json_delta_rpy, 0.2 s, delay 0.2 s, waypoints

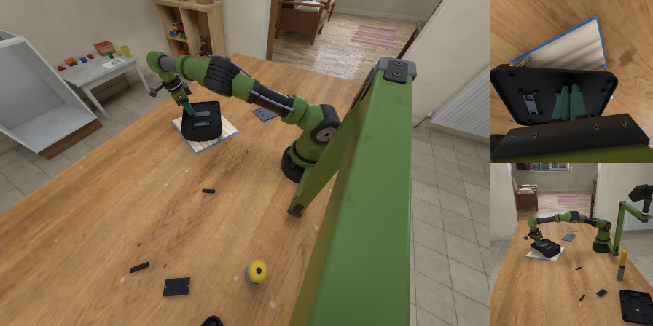R 537 13 76, -14 -18 -97, 80 -61 0, 6. Camera 16 436 537, 29 -51 -81, -87 -49 0

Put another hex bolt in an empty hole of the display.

{"arm": {"position": {"x": -1.7, "y": -1.0, "z": -2.0}, "grip": 0.00}}
